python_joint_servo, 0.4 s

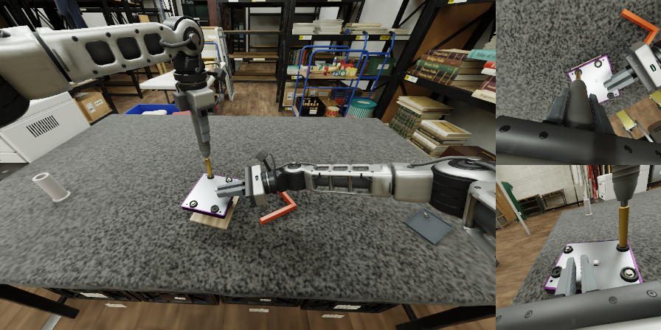R joints 75 32 -103 89 -4 29 -108, 448 61 108, 0 97 -24, 100 0 0, 9. L joints 107 20 -97 68 -75 95 -7, 533 108 243, 1 0 -100, -81 -58 0, 32. Torso joints 345. Base. Camera 125 -3 468, 77 -2 -64, -3 -100 0
right.servo_j([1.304, 0.564, -1.797, 1.562, -0.066, 0.498, -1.894])
right.gripper.move(0.009)
left.servo_j([1.874, 0.351, -1.700, 1.183, -1.301, 1.651, -0.121])
left.gripper.move(0.032)
torso.move(0.345)
base.move(0.000, 0.000, 0.000)

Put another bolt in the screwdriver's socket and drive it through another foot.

right.servo_j([1.304, 0.563, -1.797, 1.560, -0.066, 0.499, -1.893])
right.gripper.move(0.010)
left.servo_j([1.864, 0.351, -1.704, 1.185, -1.303, 1.645, -0.121])
left.gripper.move(0.000)
